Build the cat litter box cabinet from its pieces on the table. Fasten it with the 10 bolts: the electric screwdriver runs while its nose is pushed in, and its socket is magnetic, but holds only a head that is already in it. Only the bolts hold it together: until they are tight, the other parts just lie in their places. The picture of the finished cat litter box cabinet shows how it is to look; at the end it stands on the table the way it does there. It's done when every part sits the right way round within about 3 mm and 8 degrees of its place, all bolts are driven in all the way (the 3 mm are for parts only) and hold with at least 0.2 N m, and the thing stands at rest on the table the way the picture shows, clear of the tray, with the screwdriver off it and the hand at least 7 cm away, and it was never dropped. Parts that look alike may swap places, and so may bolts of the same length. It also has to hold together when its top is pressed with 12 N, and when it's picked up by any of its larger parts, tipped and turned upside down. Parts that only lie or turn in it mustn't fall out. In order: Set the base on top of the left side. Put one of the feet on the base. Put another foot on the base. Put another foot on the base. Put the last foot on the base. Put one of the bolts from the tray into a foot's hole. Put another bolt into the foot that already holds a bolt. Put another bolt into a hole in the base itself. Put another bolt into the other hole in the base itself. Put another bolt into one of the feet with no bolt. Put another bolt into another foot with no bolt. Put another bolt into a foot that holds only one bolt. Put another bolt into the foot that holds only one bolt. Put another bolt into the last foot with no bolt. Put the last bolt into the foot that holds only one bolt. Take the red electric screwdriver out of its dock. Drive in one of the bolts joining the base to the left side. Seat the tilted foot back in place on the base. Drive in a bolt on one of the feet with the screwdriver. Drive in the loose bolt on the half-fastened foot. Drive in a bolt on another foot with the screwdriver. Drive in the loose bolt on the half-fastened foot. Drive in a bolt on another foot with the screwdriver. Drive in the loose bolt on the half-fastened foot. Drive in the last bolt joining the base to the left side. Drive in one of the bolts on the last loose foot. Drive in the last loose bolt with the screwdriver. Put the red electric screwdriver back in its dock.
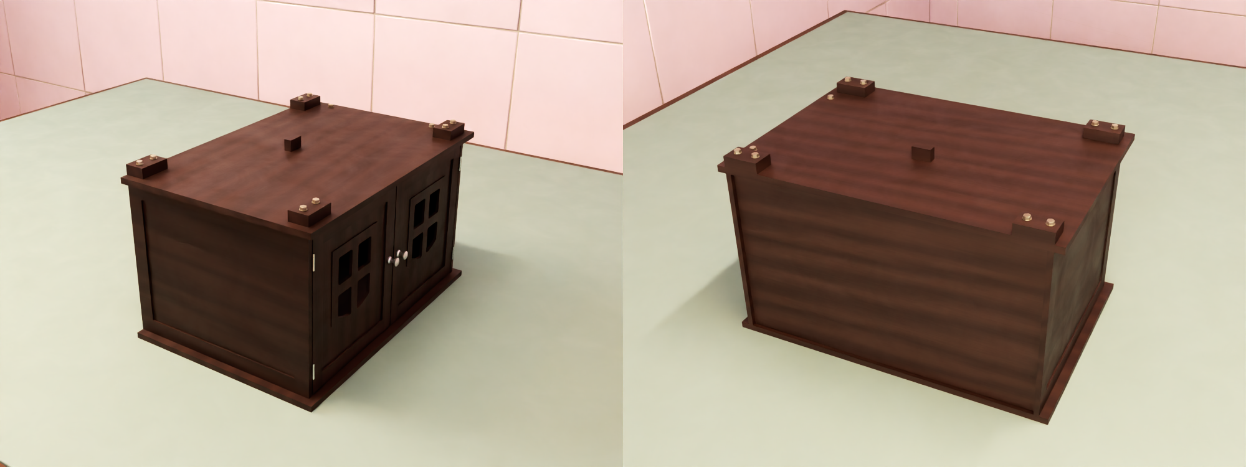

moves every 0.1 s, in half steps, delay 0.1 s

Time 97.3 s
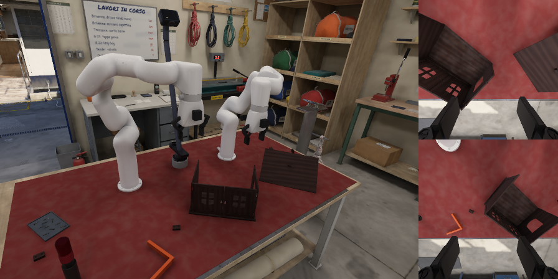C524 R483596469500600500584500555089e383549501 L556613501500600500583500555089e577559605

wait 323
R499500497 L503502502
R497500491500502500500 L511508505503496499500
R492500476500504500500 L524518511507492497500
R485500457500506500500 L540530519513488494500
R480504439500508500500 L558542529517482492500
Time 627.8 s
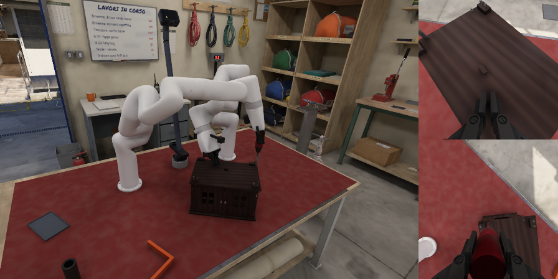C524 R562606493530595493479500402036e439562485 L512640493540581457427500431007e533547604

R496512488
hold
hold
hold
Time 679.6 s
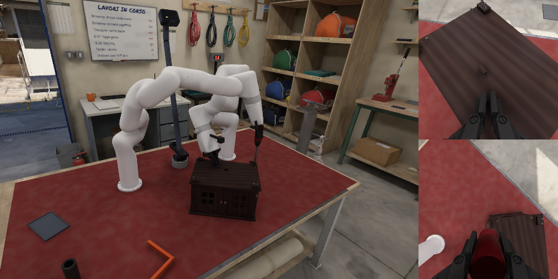C524 R562602500533594496479503402036e436557499 L512640493540581457427500431007e533547604

hold
hold
hold
hold
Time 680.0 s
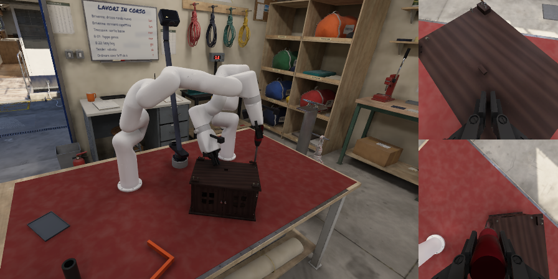C524 R562602500533594496479503402036e436557499 L512640493540581457427500431007e533547604

hold
hold
hold
hold
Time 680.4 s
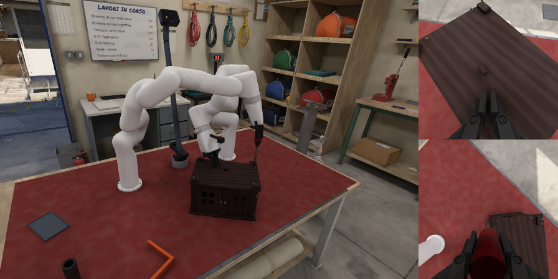C524 R562602500533594496479503402036e436557499 L512640493540581457427500431007e533547604

R497518493
hold
hold
hold
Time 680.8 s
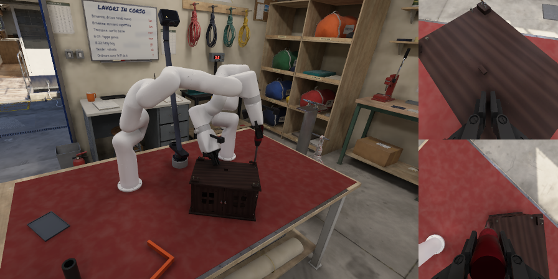C524 R562602500533594495479502402036e436557499 L512640493540581457427500431007e533547604

R498516492
hold
hold
hold
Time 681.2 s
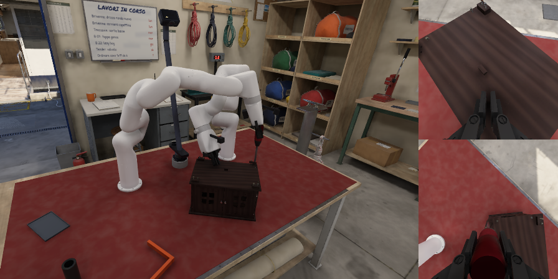C524 R562602500532595496479503402036e436557499 L512640493540581457427500431007e533547604

hold
hold
hold
hold
